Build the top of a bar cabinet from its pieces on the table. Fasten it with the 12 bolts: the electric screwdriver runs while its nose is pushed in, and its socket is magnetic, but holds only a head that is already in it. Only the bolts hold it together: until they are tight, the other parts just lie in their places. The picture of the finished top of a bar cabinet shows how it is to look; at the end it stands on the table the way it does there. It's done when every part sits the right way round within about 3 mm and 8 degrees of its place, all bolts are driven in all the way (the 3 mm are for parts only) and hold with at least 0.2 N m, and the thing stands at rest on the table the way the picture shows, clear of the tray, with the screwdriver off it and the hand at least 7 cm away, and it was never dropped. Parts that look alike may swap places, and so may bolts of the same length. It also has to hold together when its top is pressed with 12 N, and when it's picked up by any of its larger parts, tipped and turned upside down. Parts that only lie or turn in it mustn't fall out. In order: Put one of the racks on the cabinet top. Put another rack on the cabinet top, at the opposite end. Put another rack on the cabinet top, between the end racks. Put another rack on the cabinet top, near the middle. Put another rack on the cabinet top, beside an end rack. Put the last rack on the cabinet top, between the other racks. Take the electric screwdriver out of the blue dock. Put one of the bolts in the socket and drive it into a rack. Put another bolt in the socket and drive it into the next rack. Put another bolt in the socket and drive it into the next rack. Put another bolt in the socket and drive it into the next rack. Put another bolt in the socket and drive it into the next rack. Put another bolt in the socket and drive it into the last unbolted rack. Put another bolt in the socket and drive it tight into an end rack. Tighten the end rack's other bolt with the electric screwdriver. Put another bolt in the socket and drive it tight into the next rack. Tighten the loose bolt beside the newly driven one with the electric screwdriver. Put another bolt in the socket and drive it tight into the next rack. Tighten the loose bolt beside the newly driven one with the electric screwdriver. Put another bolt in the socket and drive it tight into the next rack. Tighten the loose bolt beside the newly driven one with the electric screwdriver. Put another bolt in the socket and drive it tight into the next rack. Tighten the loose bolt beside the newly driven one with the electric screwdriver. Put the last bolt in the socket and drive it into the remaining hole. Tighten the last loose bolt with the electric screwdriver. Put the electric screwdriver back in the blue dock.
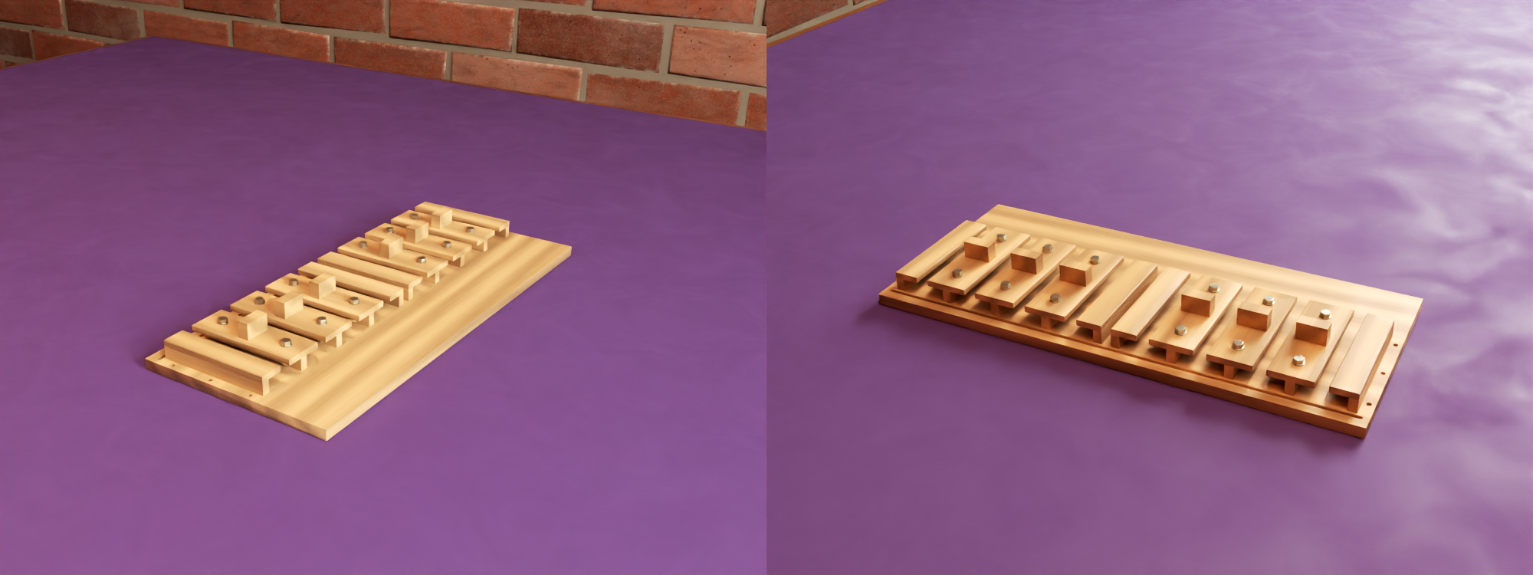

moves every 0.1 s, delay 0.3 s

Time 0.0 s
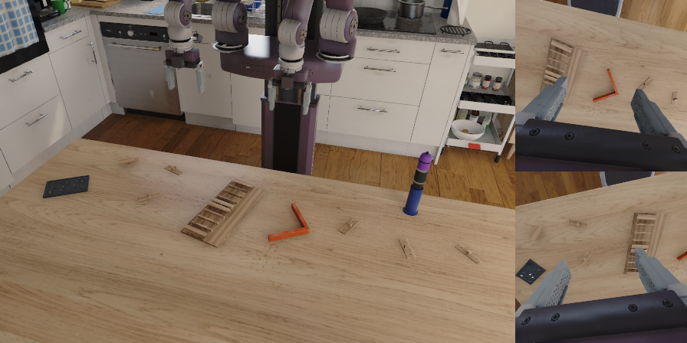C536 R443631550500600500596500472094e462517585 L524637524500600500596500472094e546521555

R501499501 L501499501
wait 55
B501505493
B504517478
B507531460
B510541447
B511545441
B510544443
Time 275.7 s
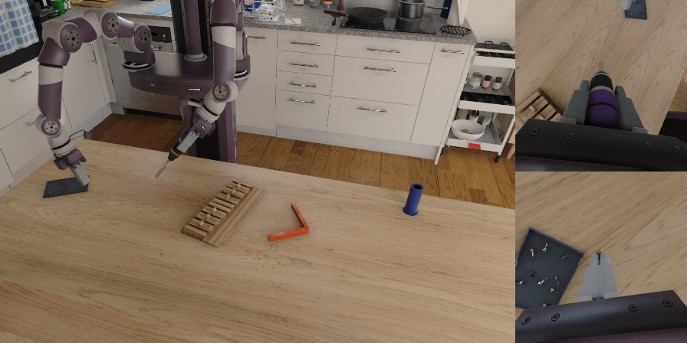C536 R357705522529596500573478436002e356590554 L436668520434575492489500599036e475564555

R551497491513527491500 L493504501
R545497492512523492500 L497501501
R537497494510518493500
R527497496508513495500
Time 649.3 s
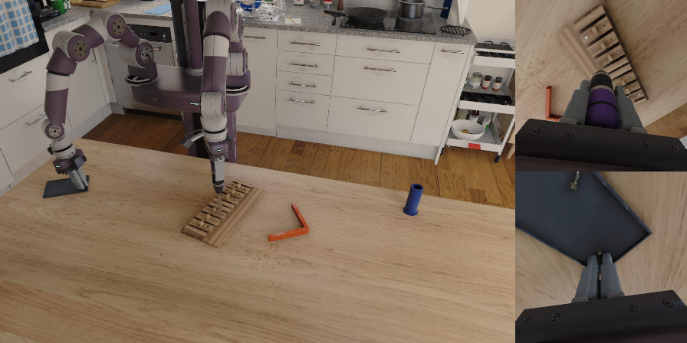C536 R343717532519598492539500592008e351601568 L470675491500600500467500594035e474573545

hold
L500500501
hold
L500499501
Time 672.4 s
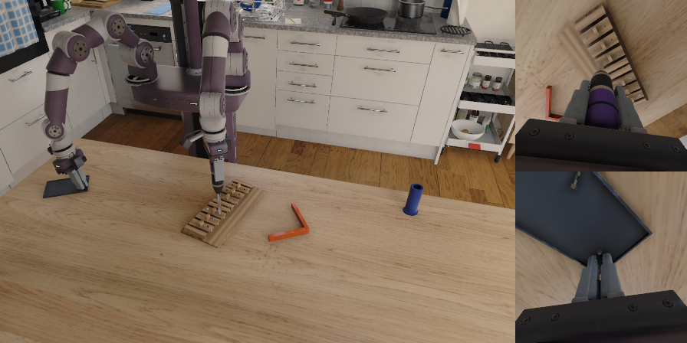C536 R343717532519598492539500592008e351601568 L470675491501600500466500594035e473573544

hold
L501499501
L501500501
L501500500
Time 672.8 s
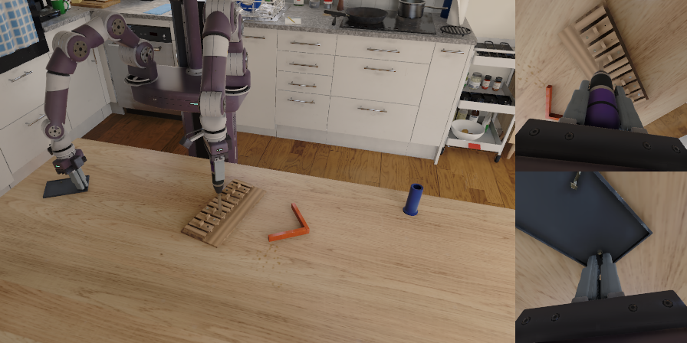C536 R343717532519598492539500592008e351601568 L470674491500600500466500594035e474573545

L501500500
hold
hold
hold
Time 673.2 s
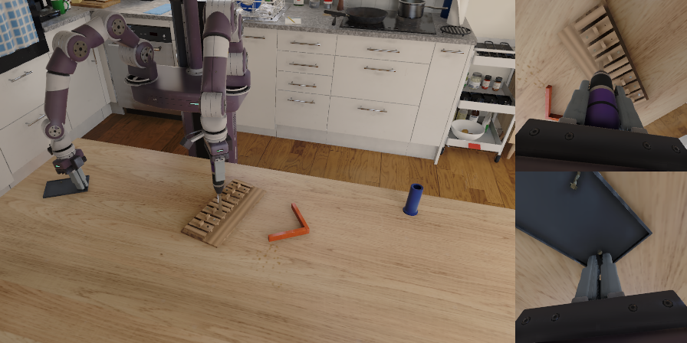C536 R343717532519598492539500592008e351601568 L470675491500600501466500594035e474573544

hold
hold
hold
hold
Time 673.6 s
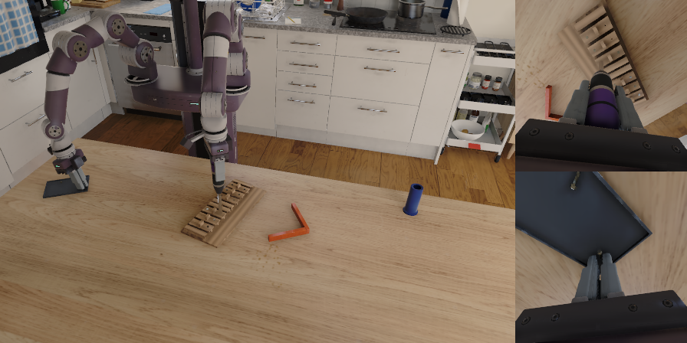C536 R343717532519598492539500592008e351601568 L470675491500600500466500594035e474573544

hold
hold
hold
hold
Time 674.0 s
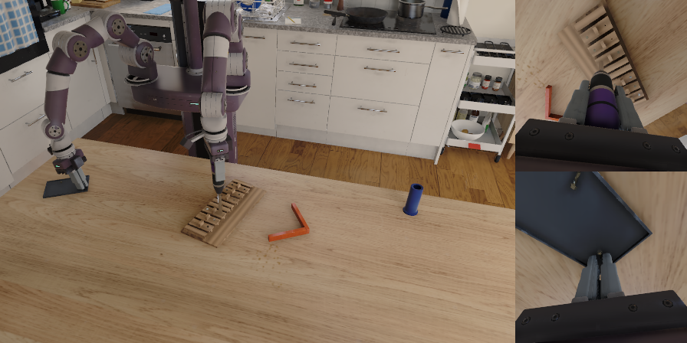C536 R343717532519598492539500592008e351601568 L470675491500600500466500594035e474573544

hold
hold
hold
hold
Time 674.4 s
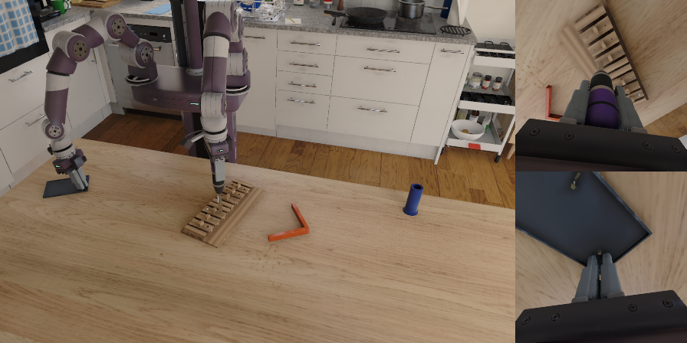C536 R343717532519598492539500592008e351601568 L470675491500600500466500594035e474573544

hold
hold
hold
hold
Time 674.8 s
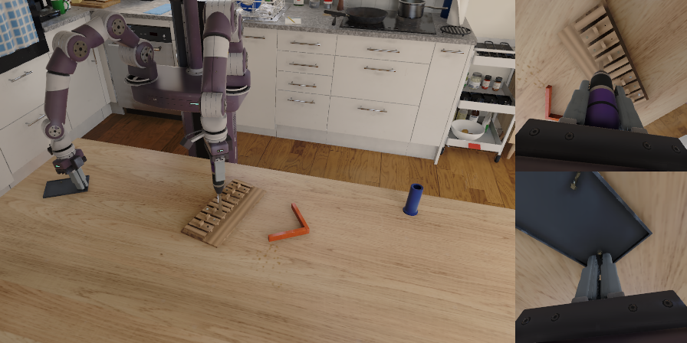C536 R343717532519598492539500592008e351601568 L470675491500600500466500594035e474573544

hold
hold
hold
hold
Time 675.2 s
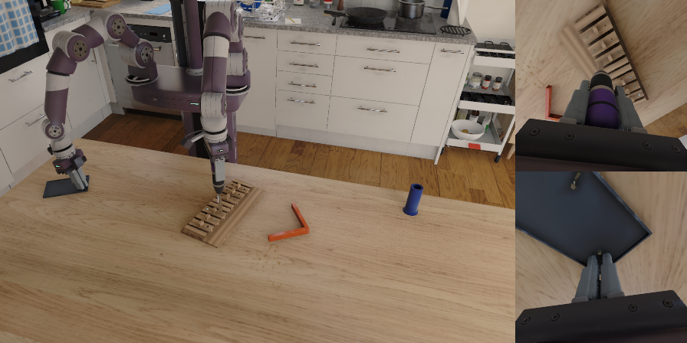C536 R343717532519598492539500592008e351601568 L470675491500600500466500594035e474573544

hold
hold
hold
hold
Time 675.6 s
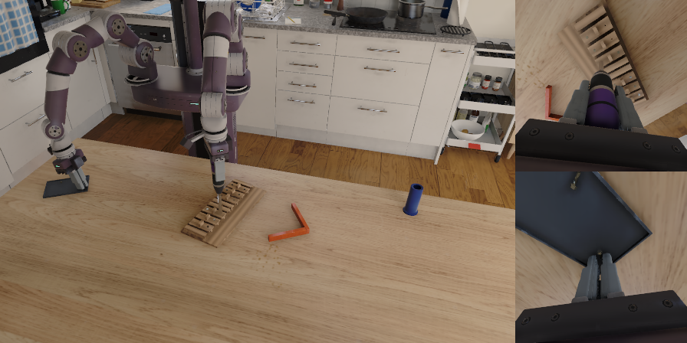C536 R343717532519598492539500592008e351601568 L470675491500600500466500594035e474573544

hold
hold
hold
L500498501
